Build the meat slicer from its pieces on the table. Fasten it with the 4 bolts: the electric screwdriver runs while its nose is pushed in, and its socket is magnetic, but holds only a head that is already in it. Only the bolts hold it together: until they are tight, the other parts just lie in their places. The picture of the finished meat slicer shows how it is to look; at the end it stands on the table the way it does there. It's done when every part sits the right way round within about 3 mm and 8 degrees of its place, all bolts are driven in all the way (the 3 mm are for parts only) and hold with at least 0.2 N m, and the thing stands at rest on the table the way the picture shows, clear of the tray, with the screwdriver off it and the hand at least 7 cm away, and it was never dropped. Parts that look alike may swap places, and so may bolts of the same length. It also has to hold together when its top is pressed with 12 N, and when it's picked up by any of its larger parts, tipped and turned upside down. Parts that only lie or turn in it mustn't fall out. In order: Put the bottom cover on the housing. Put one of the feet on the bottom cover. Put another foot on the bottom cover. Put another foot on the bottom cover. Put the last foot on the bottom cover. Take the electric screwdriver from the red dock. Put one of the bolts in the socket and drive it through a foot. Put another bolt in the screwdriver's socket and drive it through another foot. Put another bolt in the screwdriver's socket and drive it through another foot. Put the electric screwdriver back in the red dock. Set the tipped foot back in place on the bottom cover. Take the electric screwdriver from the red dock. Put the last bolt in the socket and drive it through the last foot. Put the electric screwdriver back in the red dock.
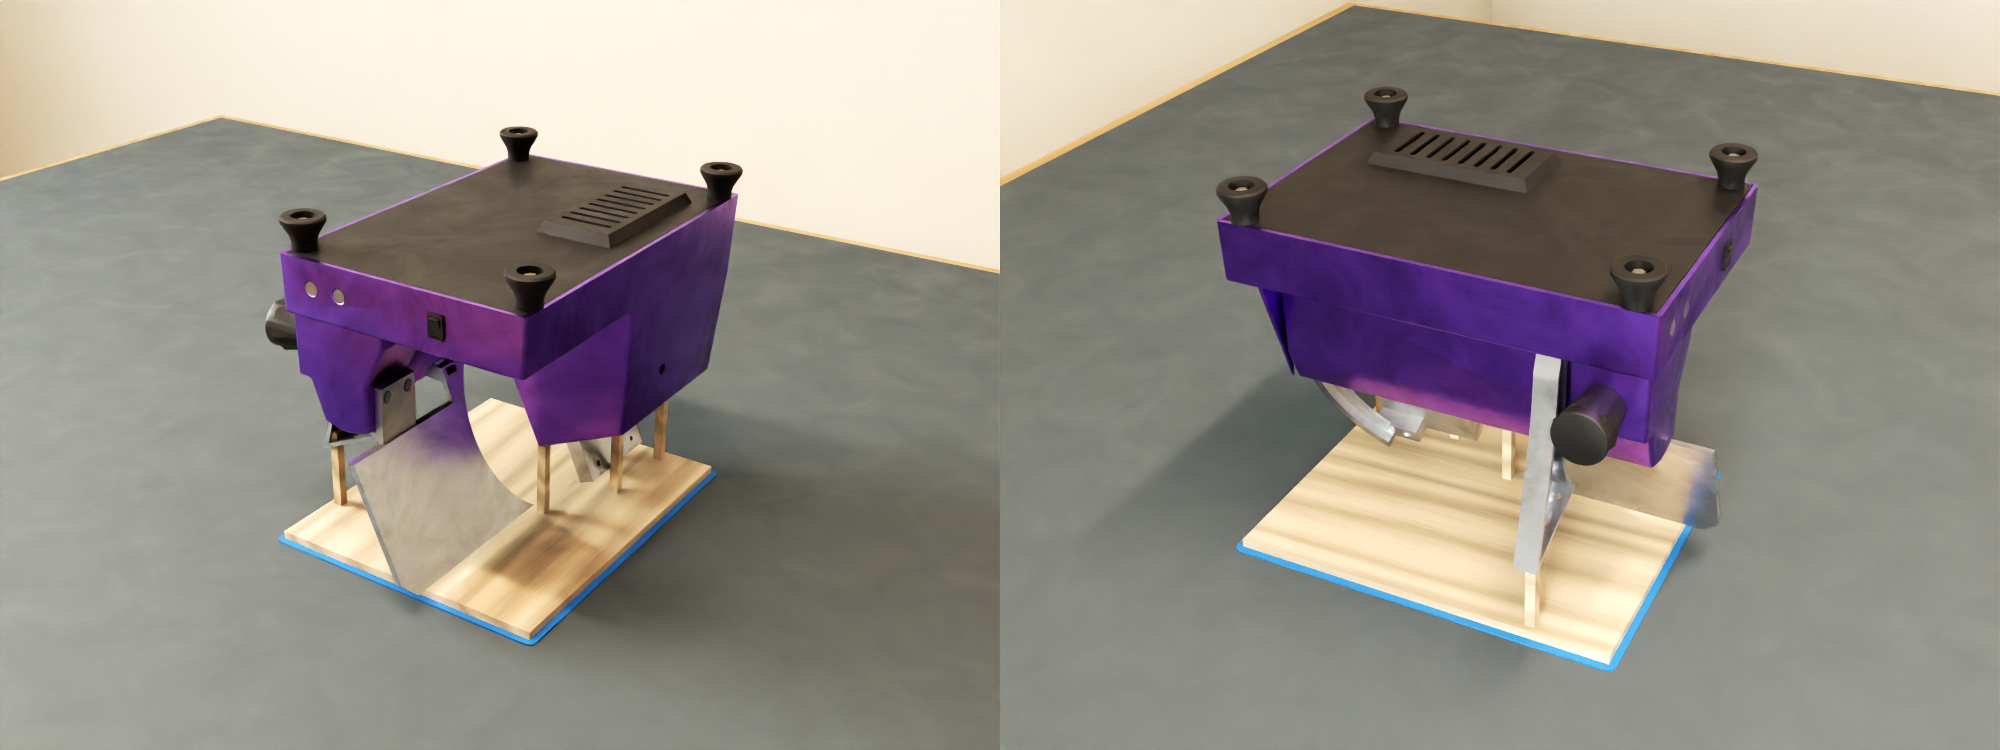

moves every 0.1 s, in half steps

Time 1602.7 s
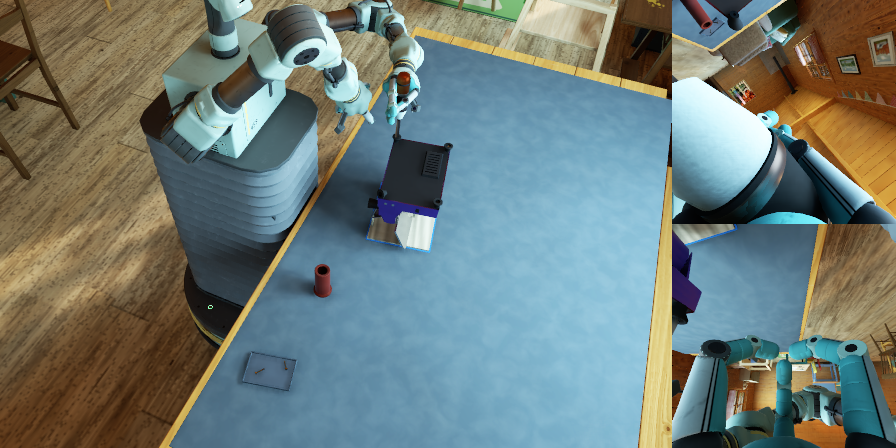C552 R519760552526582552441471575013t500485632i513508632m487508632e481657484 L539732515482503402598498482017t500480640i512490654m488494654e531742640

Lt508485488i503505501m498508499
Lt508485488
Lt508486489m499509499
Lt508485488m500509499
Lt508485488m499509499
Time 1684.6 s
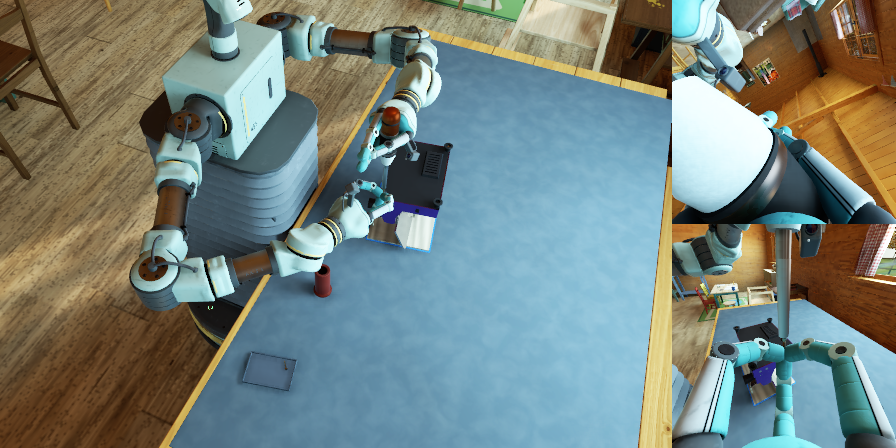C552 R527733451569512571558550435000t500493633i506504633m493504632e417727394 L517689434455503411589499455021t500480640i513487656m484492656e547711554

Lt509486489i501508499
Lt509486488i500508499
Lt509485488
Lt509486489
Lt509487490
Lt509486489i501508499
Lt509486488
Lt509485488
Lt509486489
Lt509486489i501507499
Lt509486489m501508498
Lt509486489i502507500
Lt509486489
Lt509486488m500507499
Lt509486488m500507499
Lt509486489i501507500
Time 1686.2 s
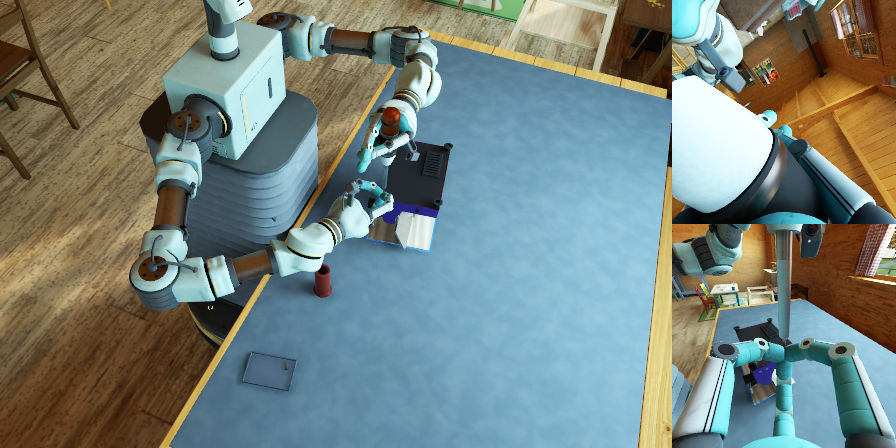C552 R527733451569512571558550435000t500493633i506504633m493504632e417727394 L517689434455503411589499455020t500479638i513488655m487493655e547711554

Lt509487490m499507499
Lt509488490
Lt509486489
Lt509486489i500507499
Lt509487490m498506500
R498494502 Lt509486489i499508499
R496492502 Lt509485488i498508499m498506500
R496490504 Lt509486488m498506500
R497490508 Lt509485488
R495492507 Lt509487489i498508499m499507499
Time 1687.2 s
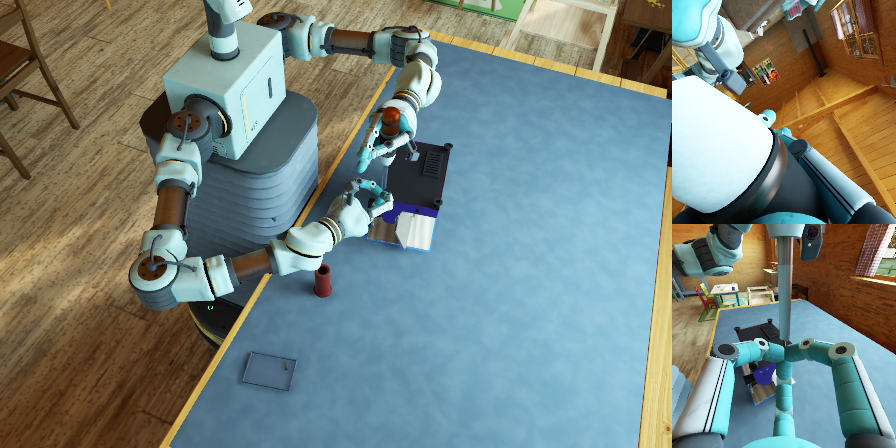C552 R527732451569512571558550435000t500493633i506504633m493504632e417727394 L517689434455503411589499455024t500479639i514487656m482490656e547711554

R492494505 Lt509487490m499507499
R494496501 Lt509486489
R500496496 Lt509486489i497509498m501508499
R504496496 Lt509486489m502508499
R508496497 Lt509486488i499509499
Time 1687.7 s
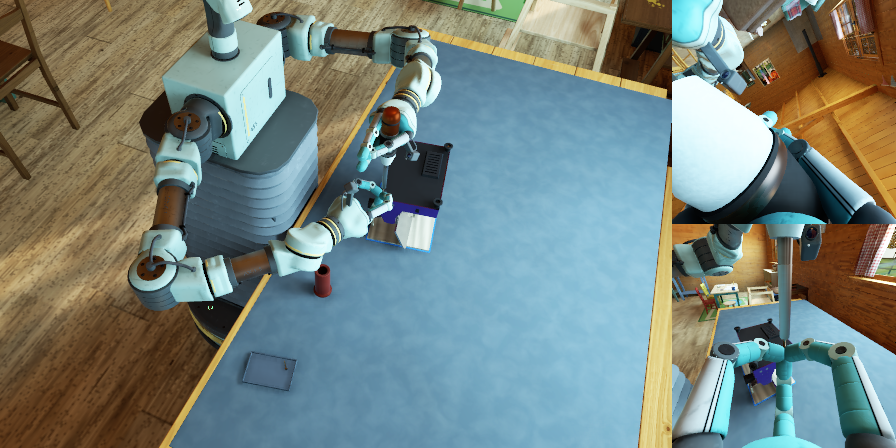C552 R527732451569512571558550435000t500493633i506504633m493504632e417727394 L517689434455503411589499455022t500480640i512488655m482490656e547711554

R506494503 Lt509486489i500508499m500508499
R505494508 Lt509486489
R499494512 Lt509487490m501509498
R495494512 Lt509486489m502509498
R491494511 Lt509486489m502509498
